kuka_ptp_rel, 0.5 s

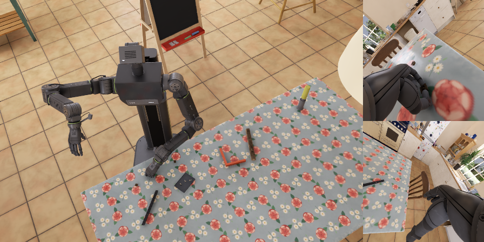R joints 126 63 -99 111 -94 81 -131, 504 -262 1196, 0 0 -100, 100 0 0, 81, tips 13 -10 103, 18 89 104, 3 89 105, -11 90 102, -24 88 86. L joints 15 22 -41 102 33 -59 -10, 445 32 757, 2 -2 -100, -62 78 -3, 4, tips 15 -26 89, 15 -50 91, 6 -36 56, -8 -34 51, -18 -33 46. Torso joints 732. Base. Camera 1354 347 2513, -60 -6 -80, -1 100 -6

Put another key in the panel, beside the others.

R: PTP_REL {A1 0.04, A2 0.09, A3 0.02, A4 0.12, A5 0.00, A6 0.03, A7 0.03}
L: PTP_REL {A1 1.35, A2 1.12, A3 1.08, A4 5.71, A5 0.75, A6 -5.56, A7 2.60}
L: GRIP(0.4)
L: SET_middle({middle_x 0.0, middle_y -0.6, middle_z -2.7})
L: SET_ring({ring_x 0.1, ring_y -0.9, ring_z -2.4})
L: SET_little({little_x -0.4, little_y -0.6, little_z -1.9})
